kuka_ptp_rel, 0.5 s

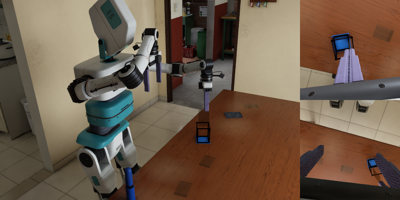R joints 108 2 -66 96 -68 112 -78, 302 41 1175, 0 0 -100, 0 100 0, 128. L joints 66 43 -50 89 75 -104 -121, 530 253 976, 7 -14 -99, 37 -92 16, 0. Torso joints 387. Base. Camera 929 -1164 1700, -43 80 -41, 89 45 -5

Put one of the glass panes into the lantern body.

L: PTP_REL {A1 -1.09, A2 0.20, A3 -0.02, A4 -0.34, A5 -0.18, A6 1.24, A7 -0.65}
L: GRIP(0.0)
